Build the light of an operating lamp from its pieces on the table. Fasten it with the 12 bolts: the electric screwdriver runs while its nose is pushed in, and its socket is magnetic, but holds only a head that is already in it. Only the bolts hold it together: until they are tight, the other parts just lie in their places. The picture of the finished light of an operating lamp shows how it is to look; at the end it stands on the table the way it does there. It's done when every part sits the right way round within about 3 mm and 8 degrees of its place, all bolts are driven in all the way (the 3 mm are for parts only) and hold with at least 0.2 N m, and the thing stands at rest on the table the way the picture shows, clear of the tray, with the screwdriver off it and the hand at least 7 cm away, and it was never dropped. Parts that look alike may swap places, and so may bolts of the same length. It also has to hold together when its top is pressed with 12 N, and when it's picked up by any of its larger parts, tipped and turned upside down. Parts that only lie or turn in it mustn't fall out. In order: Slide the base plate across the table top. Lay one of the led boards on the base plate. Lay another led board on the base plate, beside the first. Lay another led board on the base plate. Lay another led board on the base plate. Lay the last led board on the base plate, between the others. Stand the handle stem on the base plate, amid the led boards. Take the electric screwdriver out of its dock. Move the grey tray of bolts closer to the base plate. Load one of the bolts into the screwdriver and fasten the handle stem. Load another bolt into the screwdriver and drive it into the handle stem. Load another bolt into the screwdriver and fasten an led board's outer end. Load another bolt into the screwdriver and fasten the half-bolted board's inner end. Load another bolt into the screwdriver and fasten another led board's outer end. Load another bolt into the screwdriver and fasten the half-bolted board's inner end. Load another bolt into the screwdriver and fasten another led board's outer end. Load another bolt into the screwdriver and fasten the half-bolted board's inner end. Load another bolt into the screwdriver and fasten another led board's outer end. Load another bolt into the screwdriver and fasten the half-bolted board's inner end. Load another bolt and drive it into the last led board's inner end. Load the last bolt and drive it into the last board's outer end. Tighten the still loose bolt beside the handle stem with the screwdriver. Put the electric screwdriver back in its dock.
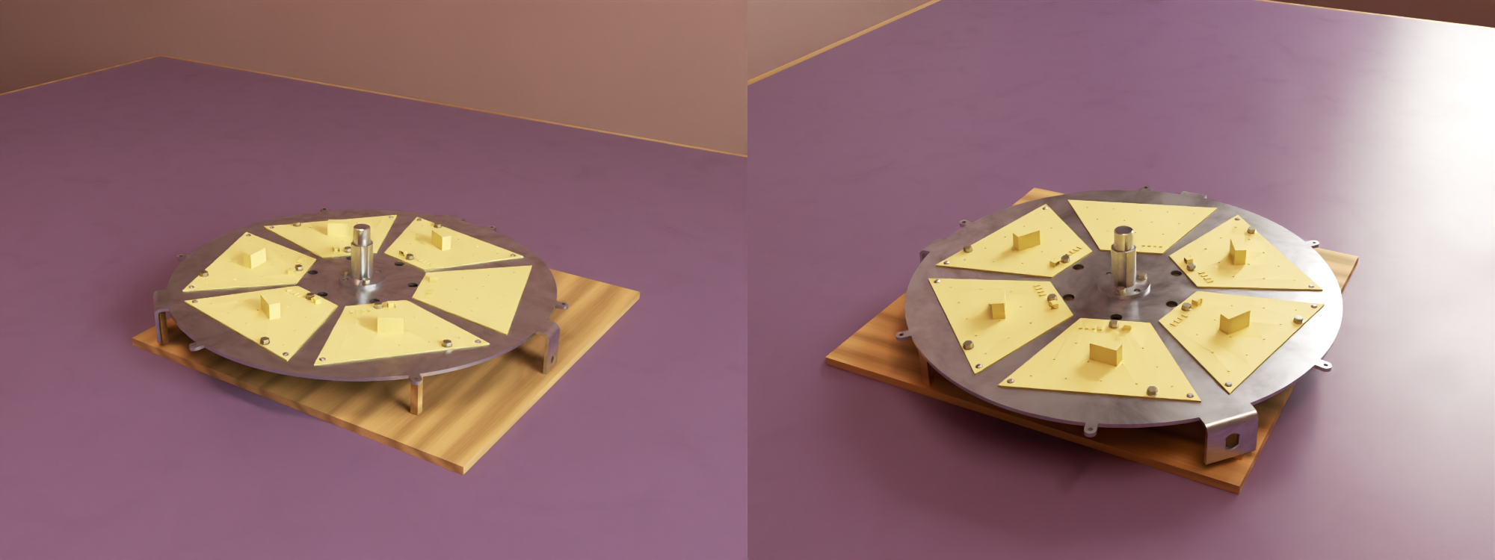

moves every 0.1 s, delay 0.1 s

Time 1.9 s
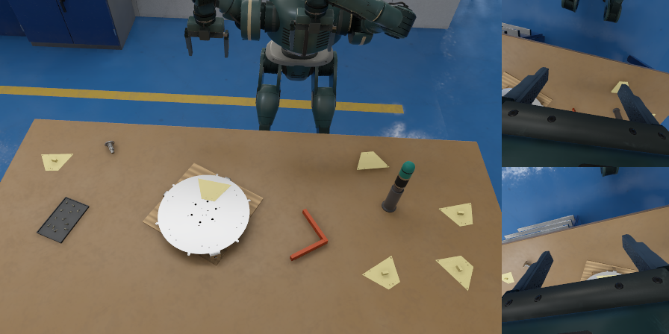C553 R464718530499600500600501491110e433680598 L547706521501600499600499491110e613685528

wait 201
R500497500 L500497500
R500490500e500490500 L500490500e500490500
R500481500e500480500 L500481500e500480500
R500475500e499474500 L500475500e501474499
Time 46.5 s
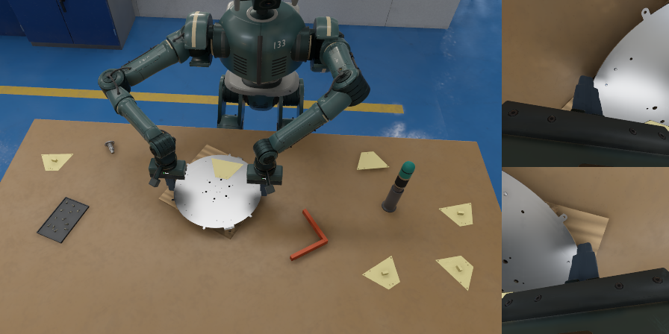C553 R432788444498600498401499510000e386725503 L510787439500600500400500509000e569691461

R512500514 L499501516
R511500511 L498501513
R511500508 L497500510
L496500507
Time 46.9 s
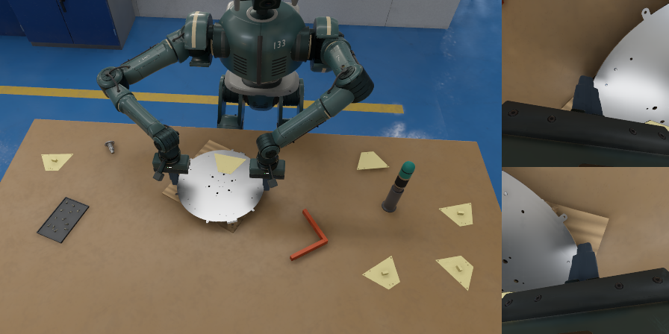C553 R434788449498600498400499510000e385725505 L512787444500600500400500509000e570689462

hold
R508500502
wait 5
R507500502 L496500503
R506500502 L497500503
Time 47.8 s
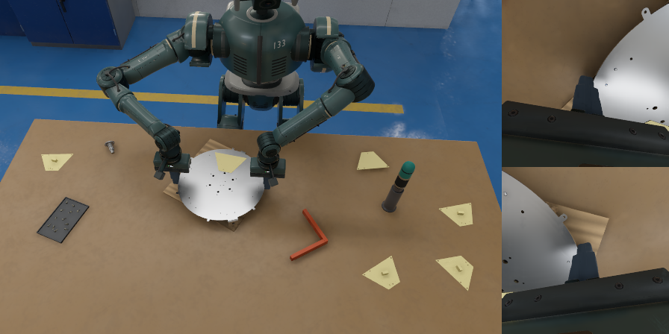C553 R434788449498600498401499510000e385725505 L512787444500600500400500509000e571689462

R504500502 L499500503
R501500502 L502500502e508505499
R499500501 L504500502
R497499501 L506499500e510507499
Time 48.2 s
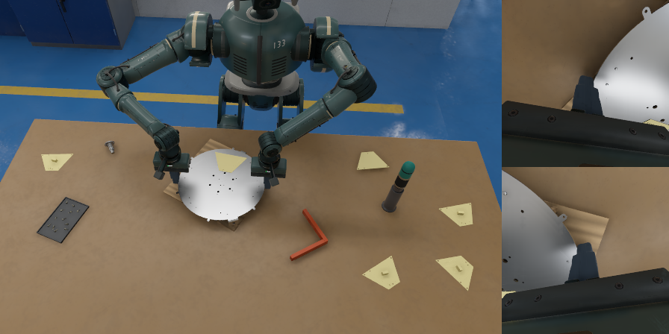C553 R434788450500600498400500509000e385725505 L513787445499600500400499510000e573690462

R495493500 L504493499
R495485500 L504486499
R497475501 L503477500
R497469501 L502471500
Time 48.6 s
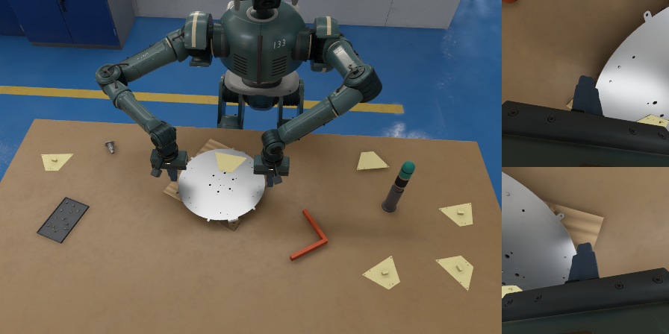C553 R432782450500600498400500509000e384723507 L514782444499600500400499510000e577688463

R498472501 L501473500
R499480500 L501479500
R500489500 L501488500
hold
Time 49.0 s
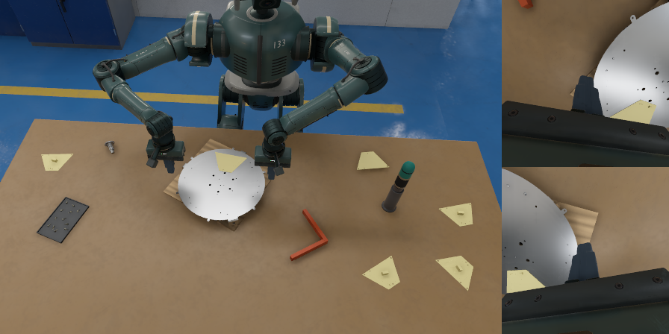C553 R431773450500600498400500509000e383720507 L515772444499600500400499510000e579684465

hold
hold
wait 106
Le505510498
Re500497499 Le512524495
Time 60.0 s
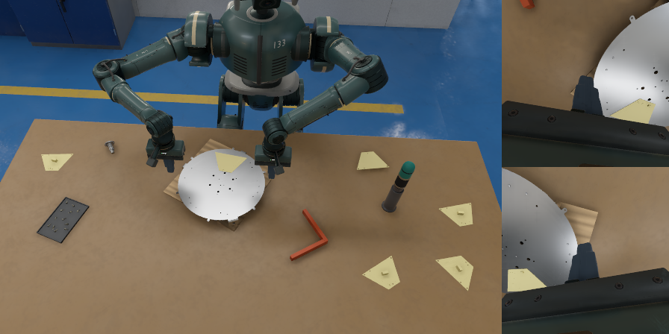C553 R432773450500600499400500509000e383720507 L515772444499600501400499510000e580685465

Le515533494
Le514535494
Le512536495
Le509537497
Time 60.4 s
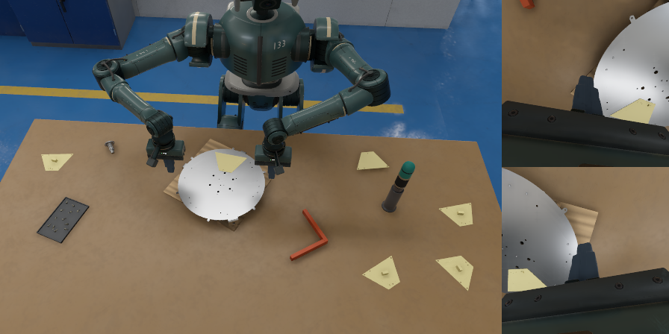C553 R432772450500600498400500509000e383718507 L515772445499600501400499510000e586700462

R500501500 Le506538498
Re500501499 Le504538499
Le501537501
Re500503500 Le499539502
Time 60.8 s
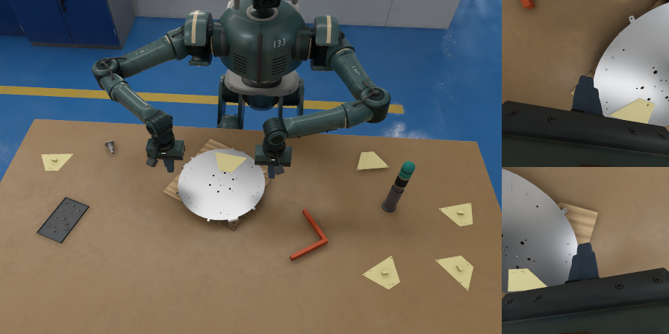C553 R432773450500600499400500509000e383719507 L515773444499600501400499509000e588716462

Le496536503
Le494537504
Le494525503
hold
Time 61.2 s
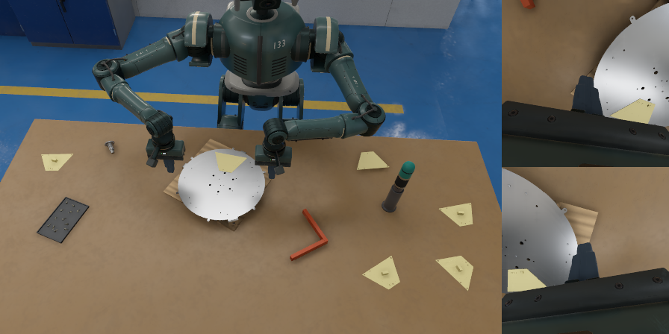C553 R432773450500600499400500509000e383719507 L515772444499600501400499509000e587730464

hold
hold
L500500500
hold
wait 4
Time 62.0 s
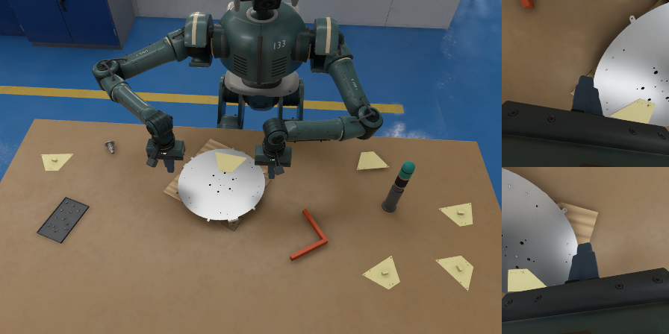C553 R432773450500600499400500509000e383719507 L515772444499600501400499510000e587730464

L503500501500501500500
L508501503500503500540
L517502506500508500540
L527502510500512500540
L536502512500516500540
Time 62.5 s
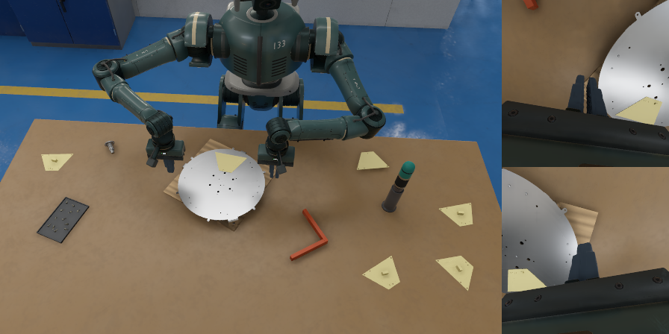C553 R432773450500600499400500509000e383719507 L520773446499600500402499518015e594730466

L543503514500519500540
L546503515500521500540
L547504516501521499540
L547504517501521499540
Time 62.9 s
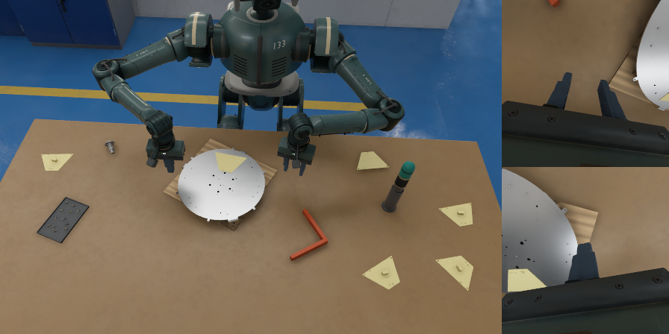C553 R432773450500600499400500509000e383719507 L539774452499600500410499544051e612729477

L547504517500521500538
L547503516500521500500
L548502516500521499500
L547501515500521499500
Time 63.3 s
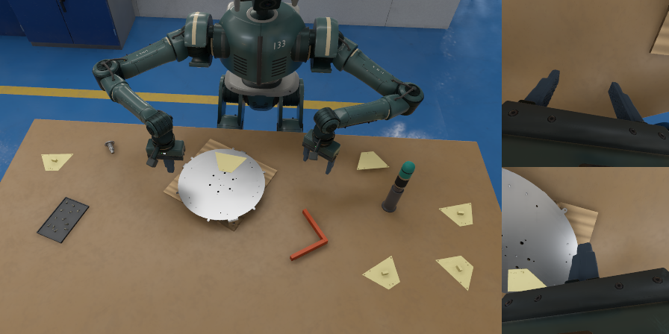C553 R432773450500600499400500509000e383719507 L560776459500600500428500570087e629725494

L546502515501521500500
L546502516501521500500
L548502517500521500500
L547501518500521499500
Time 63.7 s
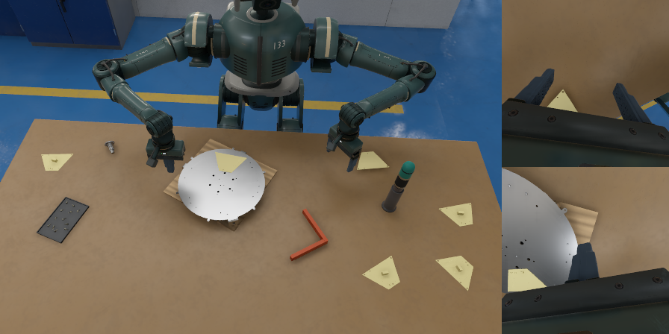C553 R432773450500600499400500509000e383719507 L580776466500600501453499588094e639718515

L546501518500521499500
L543501516500520500500
L539501514501517500500
L530502510501513500500
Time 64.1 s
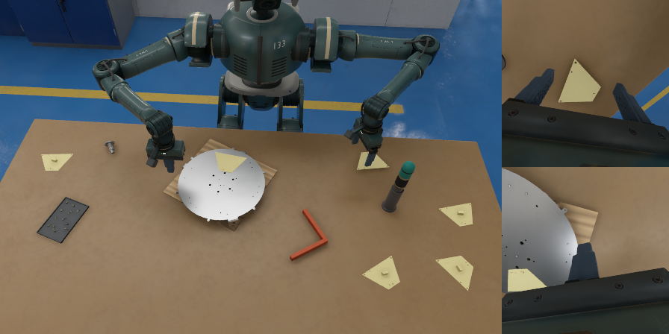C553 R432773450500600499400500509000e383719507 L600777473501600500481500598094e642709534

L521502507500509500500
L512501504500505499500
hold
hold
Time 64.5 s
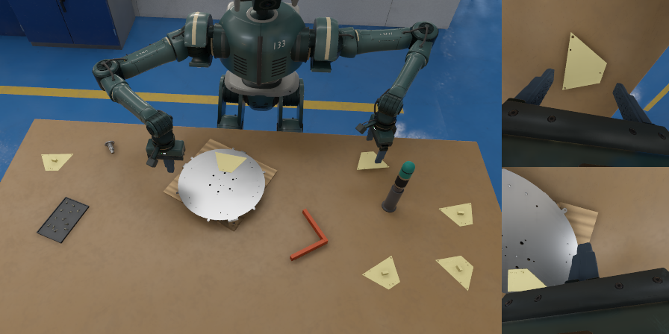C553 R432773450500600499400500509000e383719507 L608777475501600501493499600094e642706539

hold
hold
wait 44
L500502500500500500494
L500509500500500501500
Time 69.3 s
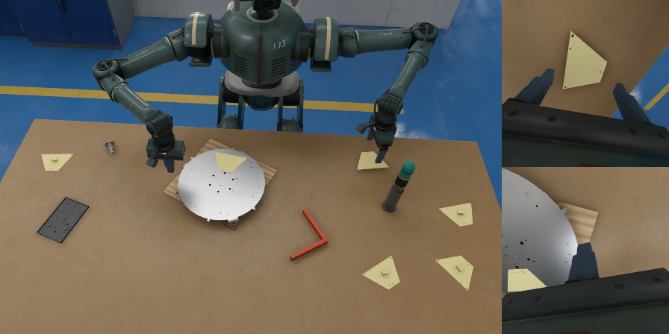C553 R432773450500600499400500509000e383719507 L608777475501600501493499600094e642706538

L500516499
L500523499500500500504
L500526500500500500500
L500523500
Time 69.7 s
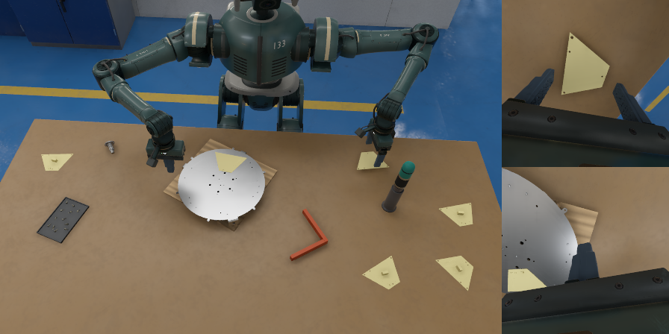C553 R432773450500600499400500509000e383719507 L608785475501600501493499600093e642708536

L499517500500500500514
L499512500
L500508500500500500492
hold
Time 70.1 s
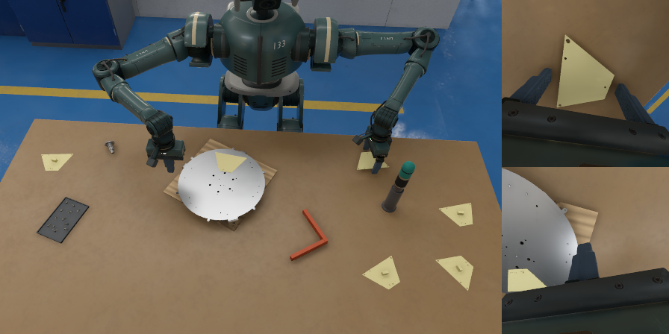C553 R432773450500600499400500509000e383719507 L608792475501600501493499600102e642709534

L500501500
L500500500500500500479
hold
hold
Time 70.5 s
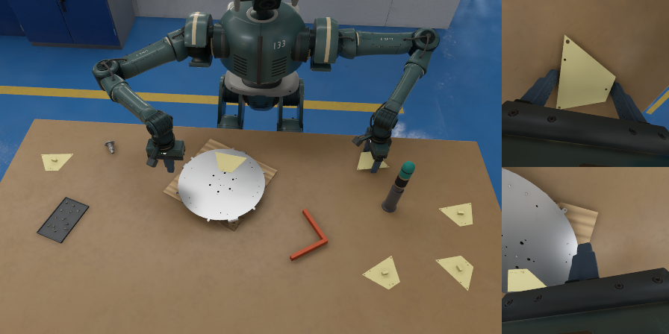C553 R432773450500600499400500509000e383719507 L608793475501600501492499600076e642709534

hold
hold
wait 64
R502500500500499499524 L500499500
R505499500500497496500 L500496501
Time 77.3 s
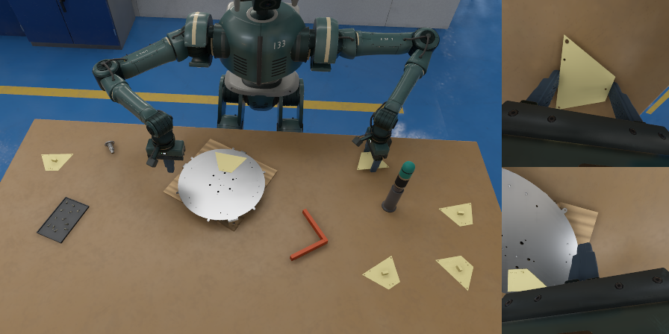C553 R432773450501600499400501509002e383719507 L608792475501600501492499600075e642709534

R511497501499494491500 L500491501
R518495503498490485500 L498485500500500501500
R525494505496487480500 L491482499500500504500
R529492505494485477500 L481481498500500508500
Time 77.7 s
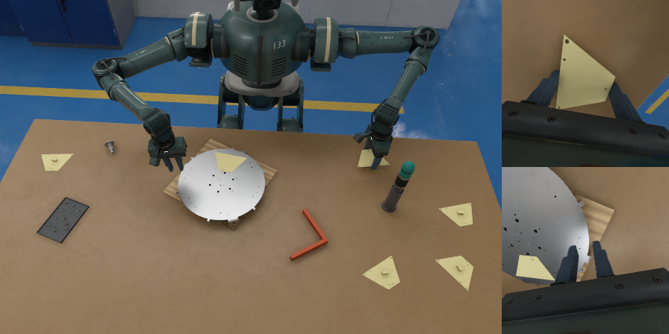C553 R439771451521598497402521495024e381720510 L606787475498600501492499600075e642708535

R530491506493484475500 L470481496501500512500
R531490506491484475500 L459484494502500517500
R530489505490484475500 L451486493502500520500
R530487505488485475500 L448486492501500522500
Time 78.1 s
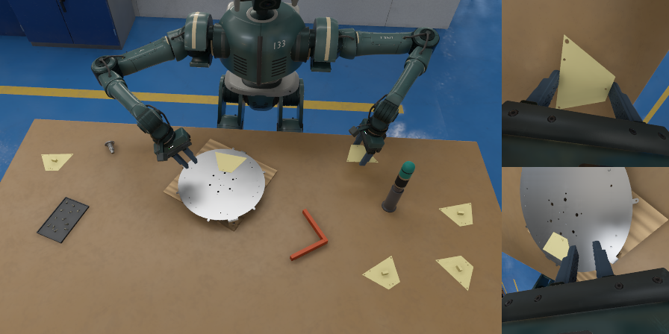C553 R453767453555583494420551468024e379723517 L589780473476597503493495600075e642710532

R529487505487487474500 L448486492501500522500
R528488506486488474500 L448486493501500522500
R528488506484489475500 L448485493502500523500
R529487506483490475500 L447484494502500523500
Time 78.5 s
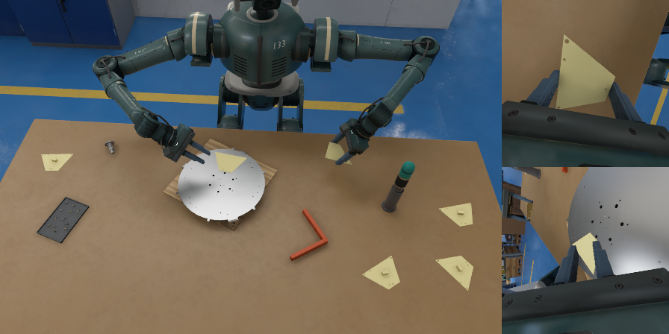C553 R465762455583556492450566443024e378728522 L567774470446584505496491599075e641714525

R528486506482492475500 L446484494501499523500e496509479
R526486506482493475500 L447484493501499522500
R526486506482495476500 L448483493501500522500
R527488505483497478500 L448483493502500523500
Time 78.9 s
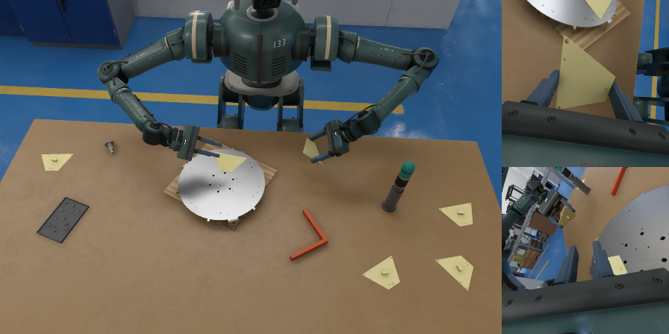C553 R477756457597521492480560423024e380737523 L544767467422562507499488599075e639719515

R526490503485498482500 L448482493502500523500e489519472
R525493502490499488500e512523493 L448482493501500522500
R521495500494500493500 L448482492501499522500
R515497500 L449481492501499522500
